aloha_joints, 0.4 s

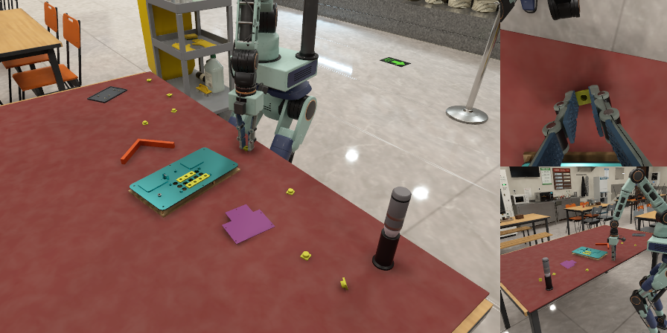R joints -34 33 -3 129 5 18 13, 346 189 27, 0 0 -100, -22 98 0, 19. Torso joints 330. Base. Camera 1172 901 671, -63 -53 -56, -64 77 -1
[-0.586, 0.576, -0.054, 2.246, 0.095, 0.320, 0.229, 0.13, 0.330, 0.000, 0.000, 0.000]

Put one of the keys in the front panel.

[-0.589, 0.515, -0.065, 2.236, 0.086, 0.391, 0.232, 0.09, 0.330, 0.000, 0.000, 0.000]
